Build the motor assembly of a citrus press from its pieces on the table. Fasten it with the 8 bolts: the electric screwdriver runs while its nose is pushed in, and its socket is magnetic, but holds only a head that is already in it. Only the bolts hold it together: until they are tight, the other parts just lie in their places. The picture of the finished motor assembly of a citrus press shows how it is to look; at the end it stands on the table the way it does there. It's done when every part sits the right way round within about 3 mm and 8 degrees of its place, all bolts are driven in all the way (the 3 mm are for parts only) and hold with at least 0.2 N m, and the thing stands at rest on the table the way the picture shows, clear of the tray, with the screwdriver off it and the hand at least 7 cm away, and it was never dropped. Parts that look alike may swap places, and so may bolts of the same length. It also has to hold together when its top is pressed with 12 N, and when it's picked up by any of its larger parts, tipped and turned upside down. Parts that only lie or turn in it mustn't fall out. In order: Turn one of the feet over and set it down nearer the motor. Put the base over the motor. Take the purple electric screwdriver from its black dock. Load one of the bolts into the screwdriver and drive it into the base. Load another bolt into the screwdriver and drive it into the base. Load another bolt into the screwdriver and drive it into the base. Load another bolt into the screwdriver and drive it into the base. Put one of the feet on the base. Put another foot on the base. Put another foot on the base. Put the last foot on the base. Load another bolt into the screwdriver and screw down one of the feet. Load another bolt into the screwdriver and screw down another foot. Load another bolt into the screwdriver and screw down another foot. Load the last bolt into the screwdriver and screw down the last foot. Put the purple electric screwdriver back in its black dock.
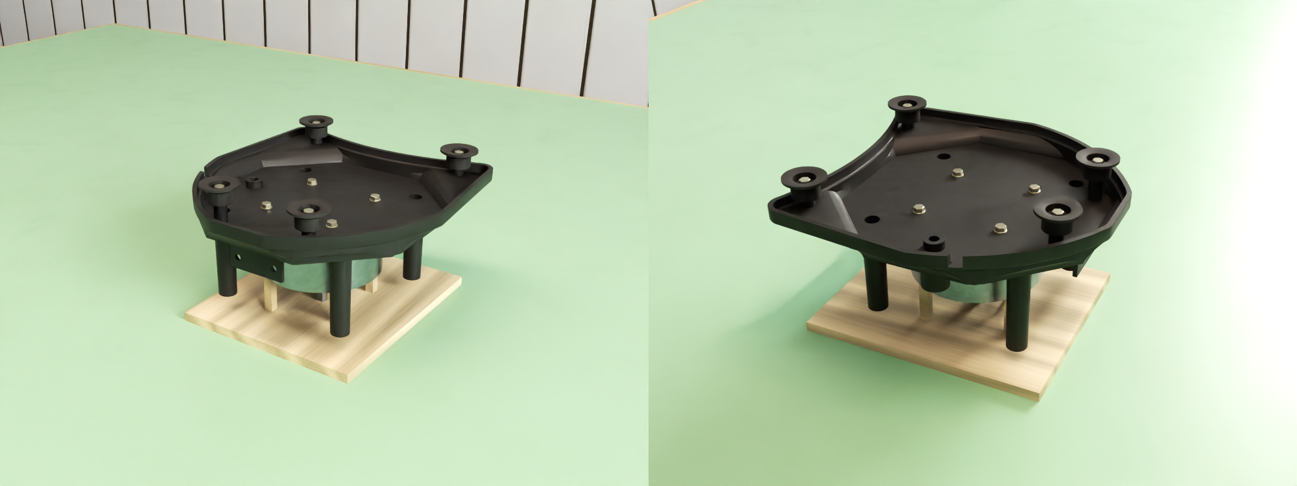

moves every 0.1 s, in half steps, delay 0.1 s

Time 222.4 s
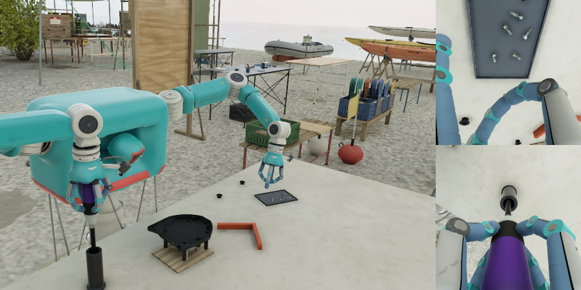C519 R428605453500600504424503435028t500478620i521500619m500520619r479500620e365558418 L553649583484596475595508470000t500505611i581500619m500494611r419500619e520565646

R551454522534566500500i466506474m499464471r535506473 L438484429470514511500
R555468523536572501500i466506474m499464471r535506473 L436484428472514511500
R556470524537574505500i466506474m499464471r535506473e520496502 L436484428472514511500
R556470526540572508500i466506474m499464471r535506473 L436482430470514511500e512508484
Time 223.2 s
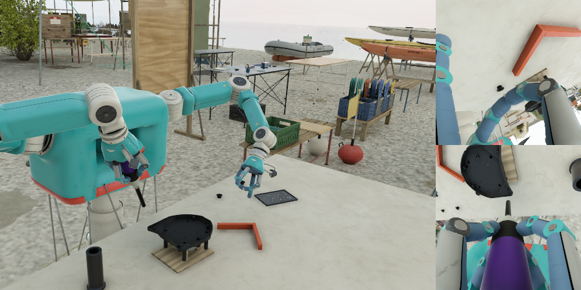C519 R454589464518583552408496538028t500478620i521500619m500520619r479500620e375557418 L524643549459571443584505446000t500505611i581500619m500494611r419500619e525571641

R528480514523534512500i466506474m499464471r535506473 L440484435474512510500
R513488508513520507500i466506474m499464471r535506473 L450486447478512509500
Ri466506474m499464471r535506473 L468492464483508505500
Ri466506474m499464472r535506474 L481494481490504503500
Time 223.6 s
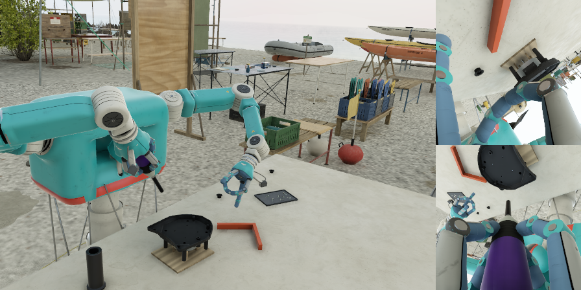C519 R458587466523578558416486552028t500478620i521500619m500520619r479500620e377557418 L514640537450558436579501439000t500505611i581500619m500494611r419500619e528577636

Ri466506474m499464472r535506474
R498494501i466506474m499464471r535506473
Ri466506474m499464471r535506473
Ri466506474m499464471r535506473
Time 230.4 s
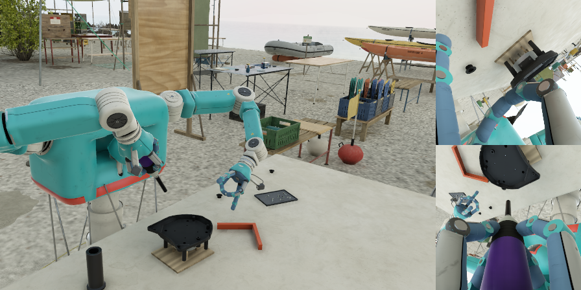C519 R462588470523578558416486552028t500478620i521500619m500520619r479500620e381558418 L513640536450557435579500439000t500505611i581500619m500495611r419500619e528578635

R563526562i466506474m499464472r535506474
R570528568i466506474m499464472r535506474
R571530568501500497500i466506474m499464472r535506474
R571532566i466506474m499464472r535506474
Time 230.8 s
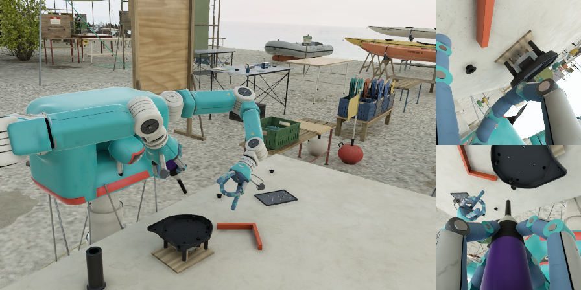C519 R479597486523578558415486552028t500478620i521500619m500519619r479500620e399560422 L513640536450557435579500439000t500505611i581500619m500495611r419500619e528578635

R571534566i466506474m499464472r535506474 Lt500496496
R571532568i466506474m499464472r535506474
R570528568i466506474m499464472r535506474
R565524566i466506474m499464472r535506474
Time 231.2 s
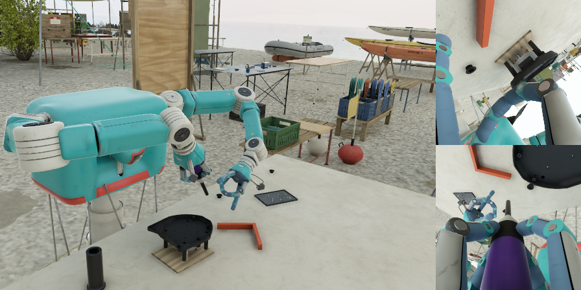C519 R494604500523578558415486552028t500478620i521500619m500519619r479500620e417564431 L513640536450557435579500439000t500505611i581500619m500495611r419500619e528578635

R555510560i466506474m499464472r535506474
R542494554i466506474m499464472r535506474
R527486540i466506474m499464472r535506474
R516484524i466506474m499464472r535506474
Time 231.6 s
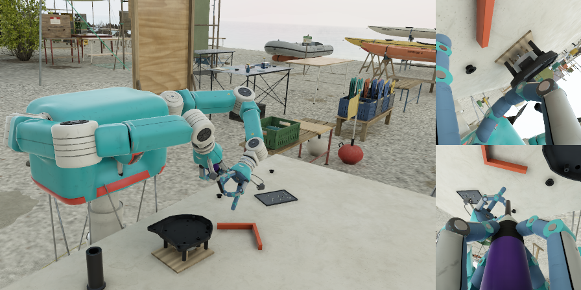C519 R502605509523578558416486552028t500478620i521500619m500519619r479500620e428564441 L513640536449557435579500439000t500505611i581500619m500495611r419500619e528578635

R507488510i466506474m499464472r535506474
R501492504i466506474m499464472r535506474
Ri466506474m499464472r535506474 Lm500502499
R496494501i466506474m499464472r535506474
Ri466506474m499464472r535506474
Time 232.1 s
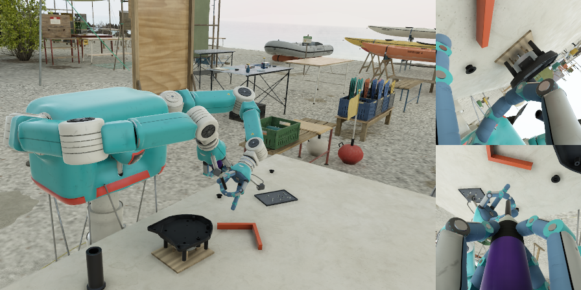C519 R503604511523578558416486552028t500478620i521500619m500519619r479500620e429564442 L513640536449557435579500439000t500505611i581500619m500495611r419500619e528578635

Ri466506474m499464472r535506474
Ri466506474m499464472r535506474
Ri466506474m499464472r535506474
Ri466506474m499464472r535506474
Ri466506474m499464472r535506474
Ri466506474m499464472r535506474
Ri466506474m499464472r535506474
Ri466506474m499464472r535506474
Ri466506474m499464472r535506474
Ri466506474m499464472r535506474
Ri466506474m499464472r535506474
Ri466506474m499464472r535506474
Ri466506474m499464472r535506474
Ri466506474m499464472r535506474
Ri466506474m499464472r535506474
Ri466506474m499464472r535506474
Ri466506474m499464472r535506474
Ri466506474m499464472r535506474
Ri466506474m499464472r535506474
Ri466506474m499464471r535506474
Ri466506474m499464471r535506474
Ri466506474m499464472r535506474
Ri466506474m499464472r535506474
Ri466506474m499464471r535506474
Ri466506474m499464471r535506474
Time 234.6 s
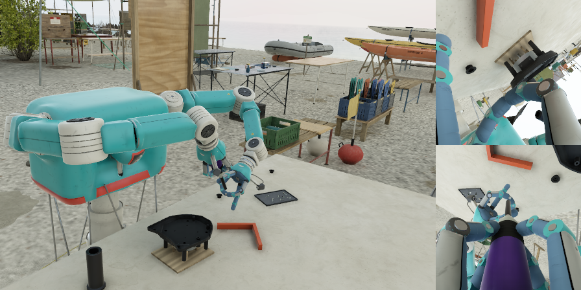C519 R503604511523578558416486552028t500478620i521500619m500519619r479500620e429564442 L513640536449557435579500439000t500505611i581500619m500495611r419500619e528578635

Ri466506474m499464471r535506474
Ri466506474m499464472r535506474
Ri466506474m499464471r535506474
Rt500521487i466506474m499464471r535506474
Ri466506474m499464471r535506474
Ri466506474m499464472r535506474
Ri466506474m499464472r535506474
Ri466506474m499464472r535506474
Ri466506474m499464472r535506474
Ri466506474m499464472r535506474
Ri466506474m499464472r535506474
Ri466506474m499464472r535506474
Ri466506474m499464472r535506474
Ri466506474m499464472r535506474
Ri466506474m499464472r535506474
Ri466506474m499464472r535506474
Ri466506474m499464472r535506474
Ri466506474m499464472r535506474
Ri466506474m499464472r535506474
Ri466506474m499464472r535506474
Ri466506474m499464472r535506474
Ri466506474m499464472r535506474
Ri466506474m499464472r535506474
Ri466506474m499464472r535506474
Ri466506474m499464472r535506474
Ri466506474m499464472r535506474
Ri466506474m499464472r535506474
Ri466506474m499464472r535506474
Ri466506474m499464472r535506474
Rt500521488i466506474m499464472r535506474
Ri466506474m499464472r535506474
Ri466506474m499464472r535506474
Ri466506474m499464472r535506474
Ri466506474m499464472r535506474
Ri466506474m499464472r535506474
Ri466506474m499464472r535506474
Ri466506474m499464472r535506474
Ri466506474m499464472r535506474
Ri466506474m499464472r535506474
Ri466506474m499464472r535506474
Ri466506474m499464472r535506474
Ri466506474m499464472r535506474
Ri466506474m499464472r535506474
Ri466506474m499464472r535506474
Ri466506474m499464472r535506474
Ri466506474m499464472r535506474
Ri466506474m499464472r535506474
Ri466506474m499464472r535506474
Ri466506474m499464472r535506474
Ri466506474m499464472r535506474
Ri466506474m499464472r535506474
Ri466506474m499464472r535506474
Ri466506474m499464472r535506474
Ri466506474m499464472r535506474
Ri466506474m499464472r535506474
Ri466506474m499464472r535506474
Ri466506474m499464472r535506474
Ri466506474m499464472r535506474
Ri466506474m499464472r535506474
Ri466506474m499464472r535506474
Ri466506474m499464472r535506474
Ri466506474m499464472r535506474
Ri466506474m499464472r535506474
Ri466506474m499464472r535506474
R498496501501502502500i466506474m499464472r535506474
R499496503502508506500i466506474m499464472r535506474
R499500504503514510500i466506474m499464472r535506474
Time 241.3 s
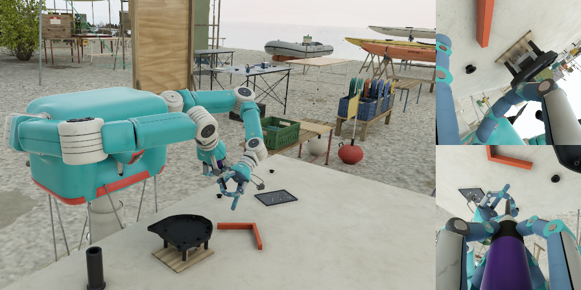C519 R503604511523578558416485553028t500478620i521500619m500519619r479500620e429564442 L513640536449557435579500439000t500505611i581500619m500495611r419500619e528578635

R498504507508526518500i466506474m499464472r535506474
R497508509510536526500i466506474m499464472r535506474
R499510511511542530500i466506474m499464472r535506474
R500510513511540530500i466506474m499464472r535506474
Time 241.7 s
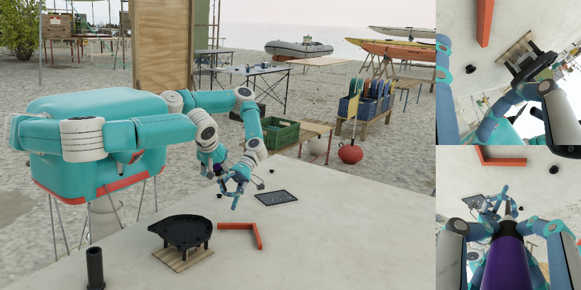C519 R503606512523578558433470568028t500478620i521500619m500519619r479500620e430562443 L513640536449557435579500439000t500505611i581500619m500495611r419500619e528578635

R500510513508528520500i466506474m499464472r535506474
R501508510505514509500i466506474m499464472r535506474
R500504508501506504500i466506474m499464472r535506474 L498494501
R499500504i466506474m499464472r535506474
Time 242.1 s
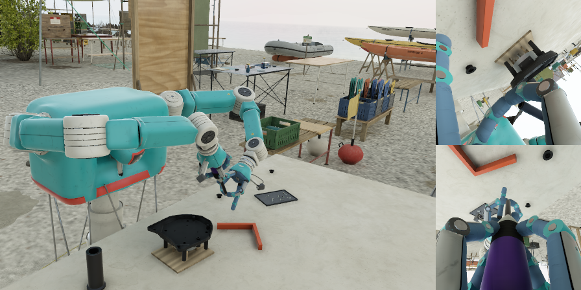C519 R504610514524578558451458576028t500478620i521500619m500519619r479500620e431562444 L513640536449557435579500439000t500505611i581500619m500495611r419500619e528578635

R499496503i466506474m499464472r535506474
Ri466506474m499464471r535506474
Ri466506474m499464471r535506474
Ri466506474m499464472r535506474
Ri466506474m499464472r535506474
Ri466506474m499464472r535506474
Ri466506474m499464471r535506474
Ri466506474m499464471r535506474
Ri466506474m499464472r535506474
Ri466506474m499464472r535506474
Ri466506474m499464472r535506474
Ri466506474m499464471r535506474
Ri466506474m499464471r535506474
Ri466506474m499464472r535506474
Ri466506474m499464472r535506474
Ri466506474m499464472r535506474
R497496503i466506474m499464471r535506474
R497498503i466506474m499464471r535506474
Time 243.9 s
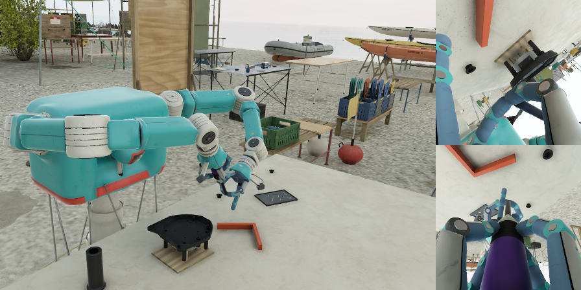C519 R504610515523578558451458577028t500478620i521500619m500519619r479500620e431562445 L513640536449557435579500439000t500505611i581500619m500495611r419500619e528578635

R499498503i466506474m499464472r535506474
R499498503502500499500i466506474m499464472r535506474
Ri466506474m499464471r535506474
R499498503i466506474m499464471r535506474
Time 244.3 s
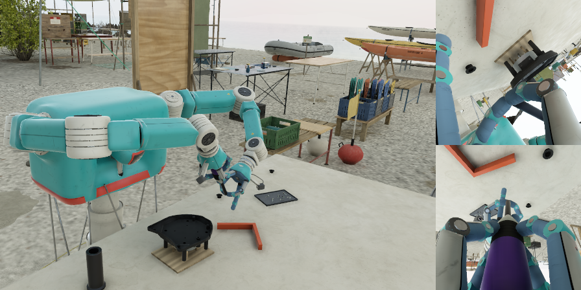C519 R504611515523578558451458576028t500478620i521500619m500519619r479500620e431563444 L513640536449557435579500439000t500505611i581500619m500495611r419500619e528578635

R499498504i466506474m499464471r535506474
R497498505497500499500i466506474m499464472r535506474
R494496506496500495500i466506474m499464472r535506474
R492496507496502495500i466506474m499464471r535506474e494482502
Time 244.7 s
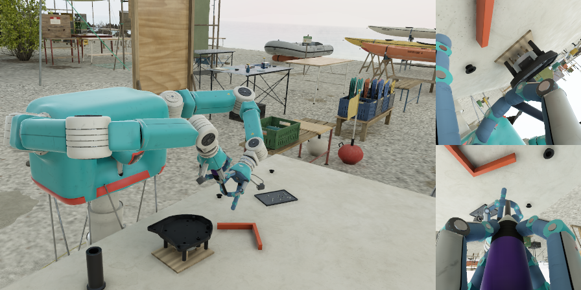C519 R504611516525578557451459577028t500478620i521500619m500519619r479500620e431562445 L513640536449557435579500439000t500505611i581500619m500494611r419500619e528578635

R492496507496502495500i466506474m499464471r535506474 Le501494497
Ri466506474m499464471r535506474
R497494503i466506474m499464472r535506474 L500494500
R496500499i466506474m499464472r535506474
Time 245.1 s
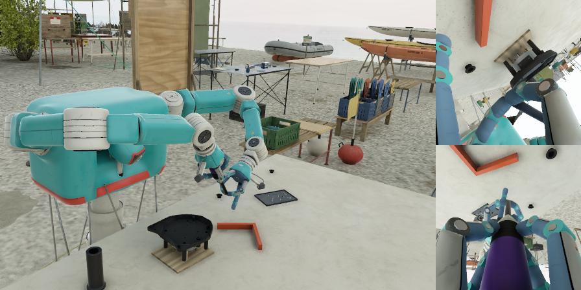C519 R503611517527578556450462578028t500478620i521500619m500519619r479500620e430559445 L513640536449557435579500438000t500505611i581500619m500494611r419500619e528577635

R501490496501498502500i466506474m499464472r535506474
R501480489500492500500i466506474m499464472r535506474
R500472481498482494500i466506474m499464471r535506474
R498470482495472485500i466506474m499464471r535506474
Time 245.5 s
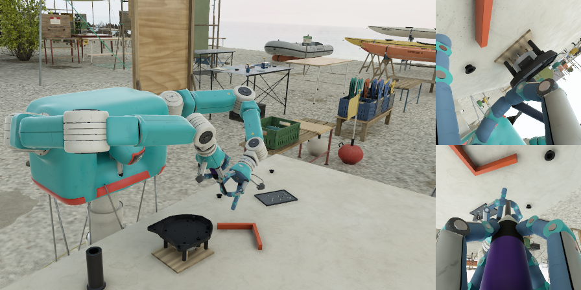C519 R503608514524578558442464573028t500478620i521500619m500519619r479500620e430560444 L513640536450557435579500439000t500504610i581500619m500495611r418500619e528577635

R498472486491466478500i466506474m499464471r535506474 Lm500503499
R497478490490464474500i466506474m499464472r535506474 Lt500498499m500505496
R498478492489464472500i466506474m499464472r535506474
R498484492491472478500i466506474m499464471r535506474 Lm500505497
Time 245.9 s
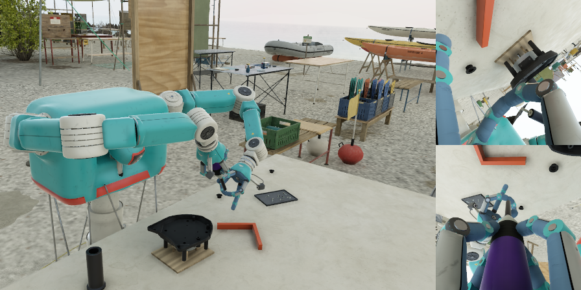C519 R503605512523578558422479559028t500478620i521500619m500519619r479500620e429562442 L513640536449557435579500439000t500504610i581500619m500495610r418500619e528577635

R496486495494482487500i466506474m499464471r535506474 Lm500504497
R497490499498490492500i466506474m499464472r535506474
Ri466506474m499464472r535506474 L498496501
Ri466506474m499464472r535506474
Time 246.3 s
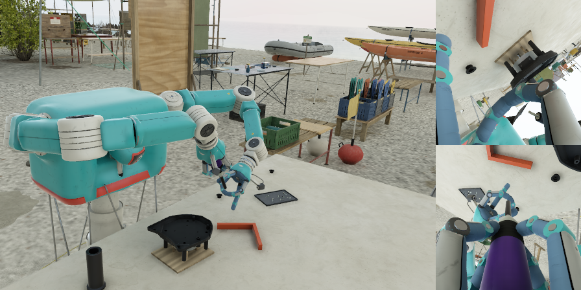C519 R503604511523578558416486552028t500478620i521500619m500519619r479500620e429562442 L513640536449557435579500439000t500504610i581500619m500495610r418500619e528577635

Ri466506474m499464472r535506474
Ri466506474m499464472r535506474
Ri466506474m499464472r535506474
Ri466506474m499464472r535506474
Ri466506474m499464472r535506474
Ri466506474m499464472r535506474
Ri466506474m499464472r535506474
Ri466506474m499464472r535506474
Ri466506474m499464472r535506474
Rt500521487i466506474m499464472r535506474
Ri466506474m499464472r535506474
Ri466506474m499464472r535506474
Ri466506474m499464472r535506474
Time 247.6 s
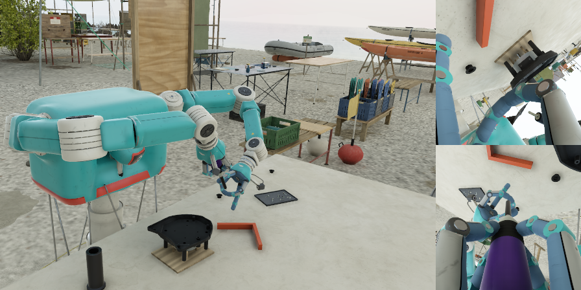C519 R503604511523578558416486552028t500478620i521500619m500519619r479500620e429562442 L513640536449557435579500439000t500504610i581500619m500495610r418500619e528577635

Ri466506474m499464472r535506474
Ri466506474m499464472r535506474
Ri466506474m499464472r535506474
Ri466506474m499464472r535506474
Ri466506474m499464472r535506474
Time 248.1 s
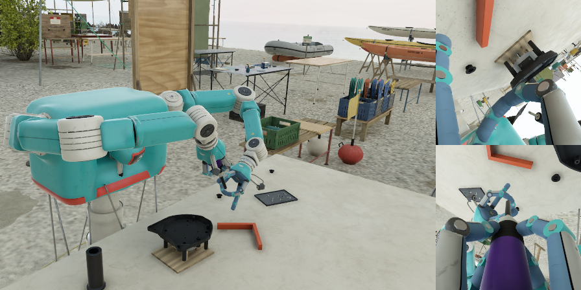C519 R503604511523578558416486552028t500478620i521500619m500519619r479500620e429562442 L513640536449557435579500439000t500504610i581500619m500495610r418500619e528577635

Ri466506474m499464472r535506474
Ri466506474m499464472r535506474
Ri466506474m499464472r535506474
Ri466506474m499464472r535506474
Ri466506474m499464472r535506474
Ri466506474m499464472r535506474
Ri466506474m499464472r535506474
Ri466506474m499464472r535506474
Ri466506474m499464472r535506474
Ri466506474m499464472r535506474
Ri466506474m499464472r535506474
Ri466506474m499464472r535506474
Ri466506474m499464472r535506474
Ri466506474m499464472r535506474
Ri466506474m499464472r535506474
Ri466506474m499464472r535506474
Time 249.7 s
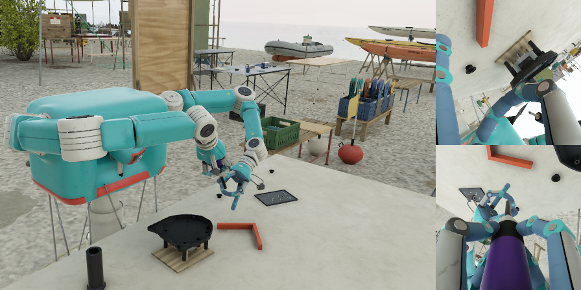C519 R503604511523578558416486552028t500478620i521500619m500519619r479500620e429562442 L513640536449557435579500439000t500504610i581500619m500495610r418500619e528577635

Ri466506474m499464472r535506474
Ri466506474m499464472r535506474
Ri466506474m499464472r535506474
Ri466506474m499464472r535506474
Ri466506474m499464472r535506474
Ri466506474m499464472r535506474
Ri466506474m499464472r535506474
Ri466506474m499464472r535506474
Ri466506474m499464472r535506474
